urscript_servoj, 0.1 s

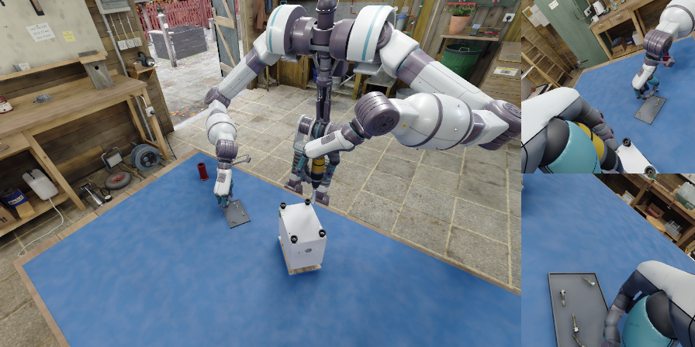R joints 36 44 -58 108 25 -59 40, 582 -140 31, -3 -2 -100, 95 32 -3, 0, tips 24 50 133, 28 67 135, 9 56 78. L joints 43 65 -32 122 85 -68 -14, 532 252 345, 0 -2 -100, -54 84 -2, 27, tips 21 -32 153, 33 -78 154, 8 -81 154. Torso joints 565. Base. Camera 1087 481 843, -60 -49 -64, -60 80 -5
servoj([0.6280, 0.7759, -1.0042, 1.8863, 0.4390, -1.0220, 0.7038]) # right
rq_move(255) # right
set_thumb([0.024, 0.050, 0.133]) # right
set_index([0.028, 0.067, 0.135]) # right
set_middle([0.009, 0.056, 0.078]) # right
servoj([0.7425, 1.1410, -0.5530, 2.1351, 1.4839, -1.1932, -0.2405]) # left
rq_move(198) # left
set_thumb([0.021, -0.032, 0.153]) # left
set_index([0.033, -0.078, 0.154]) # left
set_middle([0.008, -0.081, 0.154]) # left
set_torso([0.565])
set_base([0.000, 0.000, 0.0000])

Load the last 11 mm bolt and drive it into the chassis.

rq_move(254) # right
set_thumb([0.025, 0.054, 0.131]) # right
set_index([0.029, 0.062, 0.132]) # right
servoj([0.7437, 1.1415, -0.5524, 2.1365, 1.4844, -1.1945, -0.2390]) # left
rq_move(231) # left
set_thumb([0.024, -0.064, 0.142]) # left
set_index([0.031, -0.064, 0.149]) # left
set_middle([0.008, -0.063, 0.146]) # left
set_base([0.000, 0.000, -0.0001])
